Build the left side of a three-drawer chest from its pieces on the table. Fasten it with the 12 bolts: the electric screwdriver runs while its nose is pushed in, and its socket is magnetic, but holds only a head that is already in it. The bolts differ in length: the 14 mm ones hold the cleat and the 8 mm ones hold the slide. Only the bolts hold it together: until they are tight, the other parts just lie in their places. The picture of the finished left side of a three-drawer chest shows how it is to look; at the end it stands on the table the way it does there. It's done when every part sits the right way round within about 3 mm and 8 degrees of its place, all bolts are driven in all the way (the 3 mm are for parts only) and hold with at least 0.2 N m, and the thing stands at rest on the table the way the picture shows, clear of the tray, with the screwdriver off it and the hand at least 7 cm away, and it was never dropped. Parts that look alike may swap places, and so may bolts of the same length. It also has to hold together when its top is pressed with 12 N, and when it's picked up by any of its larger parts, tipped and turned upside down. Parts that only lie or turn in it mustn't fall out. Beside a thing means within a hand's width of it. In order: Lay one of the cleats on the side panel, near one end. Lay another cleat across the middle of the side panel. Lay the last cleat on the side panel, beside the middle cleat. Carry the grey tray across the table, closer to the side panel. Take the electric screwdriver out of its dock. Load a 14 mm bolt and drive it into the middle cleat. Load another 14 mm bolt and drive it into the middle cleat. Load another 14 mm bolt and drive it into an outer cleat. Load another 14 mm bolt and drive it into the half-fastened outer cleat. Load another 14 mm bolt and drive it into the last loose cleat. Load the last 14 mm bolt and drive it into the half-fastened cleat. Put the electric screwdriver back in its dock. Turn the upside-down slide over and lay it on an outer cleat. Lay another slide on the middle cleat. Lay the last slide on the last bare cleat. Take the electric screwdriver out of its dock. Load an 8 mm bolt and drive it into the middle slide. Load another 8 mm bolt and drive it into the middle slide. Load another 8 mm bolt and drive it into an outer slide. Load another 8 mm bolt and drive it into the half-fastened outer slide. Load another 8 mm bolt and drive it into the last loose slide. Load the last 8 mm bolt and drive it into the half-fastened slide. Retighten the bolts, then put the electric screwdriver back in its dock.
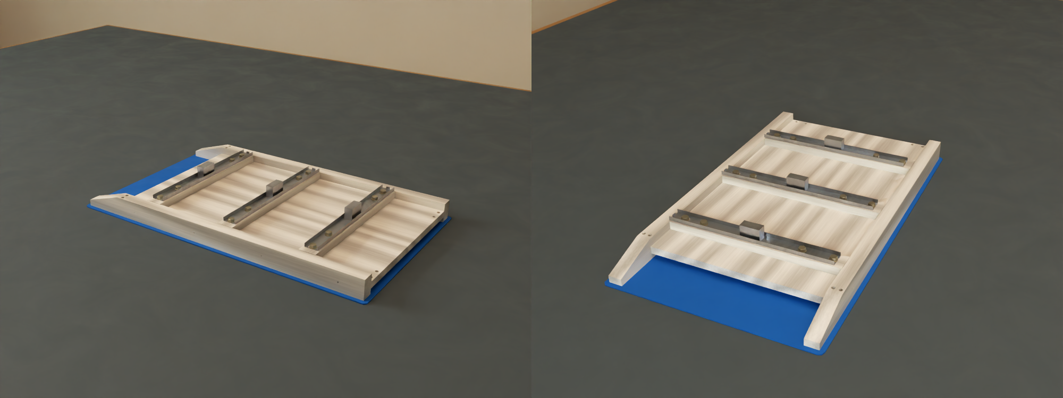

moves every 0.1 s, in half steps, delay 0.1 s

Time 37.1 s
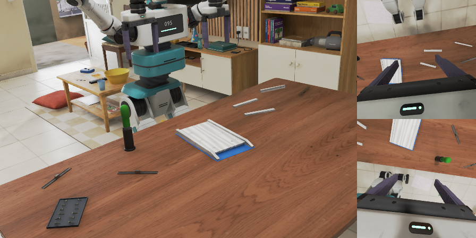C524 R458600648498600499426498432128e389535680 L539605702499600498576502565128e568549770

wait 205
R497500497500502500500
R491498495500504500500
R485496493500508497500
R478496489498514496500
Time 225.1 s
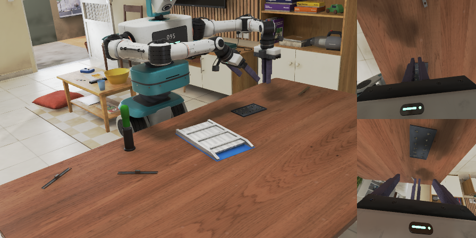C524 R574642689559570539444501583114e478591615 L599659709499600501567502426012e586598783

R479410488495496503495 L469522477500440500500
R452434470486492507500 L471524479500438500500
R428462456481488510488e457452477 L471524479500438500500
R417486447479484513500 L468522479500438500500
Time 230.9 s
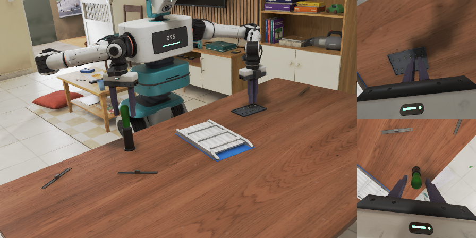C524 R438650604498600501405498530063e366594621 L580678696499600499589502546012e590608770

R500544500
R500530500
R500514500
R500504500
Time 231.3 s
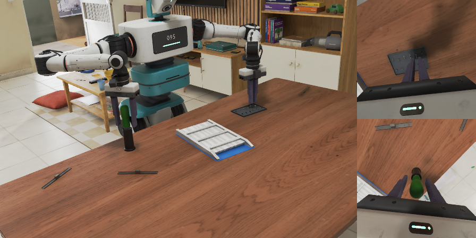C524 R438660604498600501405498530063e365595621 L580678696499600499589502546012e590608770

hold
R500500500500500500460
R500500500500500500460
R500500500500500500460
R500500500500500500460
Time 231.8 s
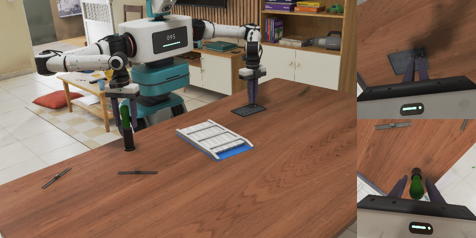C524 R438661604498600501405498530063e365595621 L580678696499600499589502546012e590608770

R500500500500500500460
hold
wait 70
L500504500
L501508498500498500500
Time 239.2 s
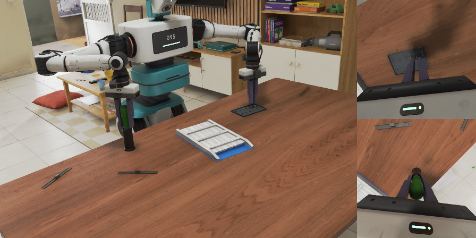C524 R438661604498600501405498530034e365595621 L580678696499600499589502546012e590608770

L501510498
L501512498500498500500
L500512500500498500500
L500512500500498500500
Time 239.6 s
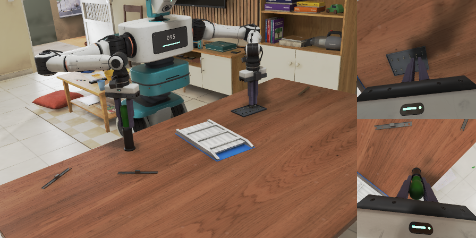C524 R438661604498600501405498530034e365595621 L580680696499600499588502548012e590608769

L500512500500498500500
L500510500500498500500
L500510500
L500512500
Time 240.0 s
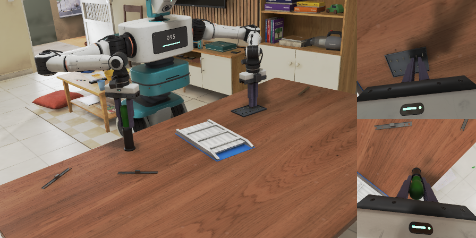C524 R438661604498600501405498530034e365595621 L580682696499600499587502549012e590609769

L502510501
L500508503
L499508502
L500508500
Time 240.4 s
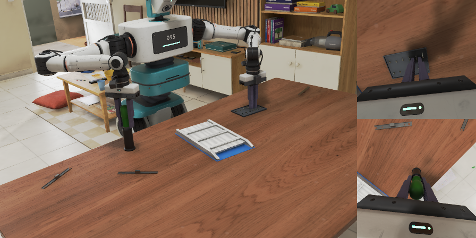C524 R438661604498600501405498530034e365595621 L580685696499600499587502549012e590610769

L500500500
hold
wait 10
R500498500
R500488500
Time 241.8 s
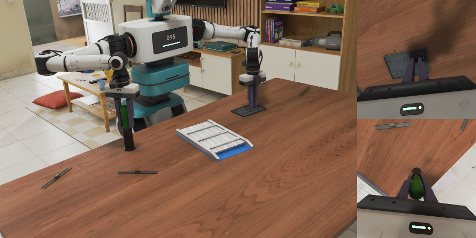C524 R438661604498600501405498530034e365595621 L580685696499600499587502549012e590610770

R500472500 L500498500500498500496
R499450502
R499430502
R502412501
